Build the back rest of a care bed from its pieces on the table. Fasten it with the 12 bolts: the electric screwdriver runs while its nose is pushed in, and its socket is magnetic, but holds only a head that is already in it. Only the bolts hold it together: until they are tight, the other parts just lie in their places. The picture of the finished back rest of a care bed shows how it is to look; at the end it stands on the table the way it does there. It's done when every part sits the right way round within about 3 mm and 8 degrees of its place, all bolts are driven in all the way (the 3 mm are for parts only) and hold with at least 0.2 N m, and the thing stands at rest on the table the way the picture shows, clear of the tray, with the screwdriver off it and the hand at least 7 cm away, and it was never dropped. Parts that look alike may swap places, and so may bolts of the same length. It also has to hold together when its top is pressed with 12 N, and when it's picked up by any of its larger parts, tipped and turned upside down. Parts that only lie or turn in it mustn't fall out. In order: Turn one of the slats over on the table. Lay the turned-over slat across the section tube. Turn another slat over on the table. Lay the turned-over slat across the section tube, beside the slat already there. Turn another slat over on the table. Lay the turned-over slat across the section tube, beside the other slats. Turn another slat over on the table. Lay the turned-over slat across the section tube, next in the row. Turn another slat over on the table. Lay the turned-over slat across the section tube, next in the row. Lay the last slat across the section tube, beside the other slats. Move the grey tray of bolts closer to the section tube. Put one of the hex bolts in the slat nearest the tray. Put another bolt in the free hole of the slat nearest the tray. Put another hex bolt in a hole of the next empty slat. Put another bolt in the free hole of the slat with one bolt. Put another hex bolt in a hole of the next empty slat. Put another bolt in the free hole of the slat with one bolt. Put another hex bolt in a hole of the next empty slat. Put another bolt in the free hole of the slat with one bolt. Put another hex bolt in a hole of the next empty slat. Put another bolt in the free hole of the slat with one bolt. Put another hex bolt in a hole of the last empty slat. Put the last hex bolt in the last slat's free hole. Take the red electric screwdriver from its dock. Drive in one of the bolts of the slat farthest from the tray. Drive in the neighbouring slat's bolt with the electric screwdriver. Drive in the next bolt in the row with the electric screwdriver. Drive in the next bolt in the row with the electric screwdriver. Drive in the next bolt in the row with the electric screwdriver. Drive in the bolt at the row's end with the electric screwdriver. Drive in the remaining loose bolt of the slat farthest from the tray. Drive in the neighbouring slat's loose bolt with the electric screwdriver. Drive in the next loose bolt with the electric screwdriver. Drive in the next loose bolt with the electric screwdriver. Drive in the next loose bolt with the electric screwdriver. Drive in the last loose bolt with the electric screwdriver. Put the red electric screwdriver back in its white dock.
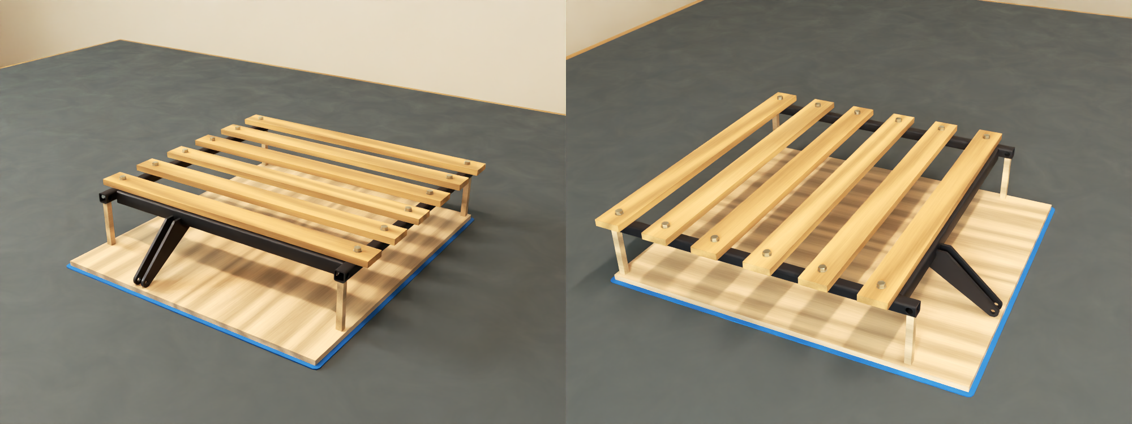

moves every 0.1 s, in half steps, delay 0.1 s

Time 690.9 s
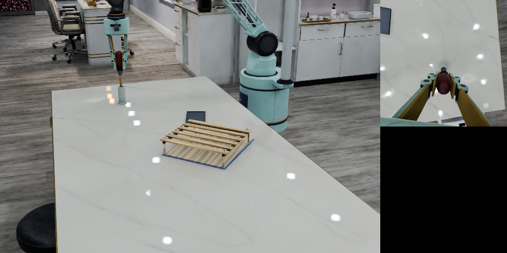C522 R404643820500600500400500502032e503501851

R504448500
R516450509
R534454520
R558462530
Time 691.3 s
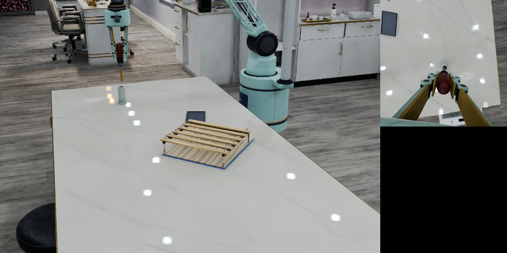C522 R407632821500600500400500501032e508497852

R578472535
R586486537
R589498538
R584516536
